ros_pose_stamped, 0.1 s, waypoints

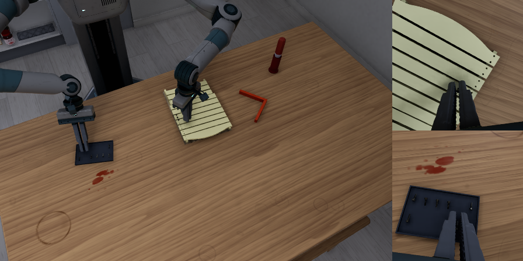R 572 -267 30, 47 -15 -87, -31 -95 0, 8. L 638 154 59, 0 1 -100, 51 -86 -1, 6. Base. Camera 1363 -197 1133, -50 27 -82, 46 89 2
right_pose: {position: {x: 0.5722, y: -0.2673, z: 0.0303}, orientation: {x: 0.954, y: -0.151, z: 0.255, w: 0.038}}
right_gripper: {position: 0.0076}
left_pose: {position: {x: 0.6380, y: 0.1543, z: 0.0591}, orientation: {x: -0.964, y: -0.265, z: 0.000, w: 0.003}}
left_gripper: {position: 0.0062}
base: {forward: 0.0000, left: 0.0000, turn_left: 0.000}

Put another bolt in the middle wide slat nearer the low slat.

right_pose: {position: {x: 0.5722, y: -0.2669, z: 0.0308}, orientation: {x: 0.954, y: -0.152, z: 0.255, w: 0.039}}
right_gripper: {position: 0.0088}
left_pose: {position: {x: 0.6379, y: 0.1412, z: 0.0581}, orientation: {x: -0.964, y: -0.265, z: 0.000, w: 0.003}}
left_gripper: {position: 0.0035}
base: {forward: -0.0001, left: -0.0005, turn_left: 0.000}
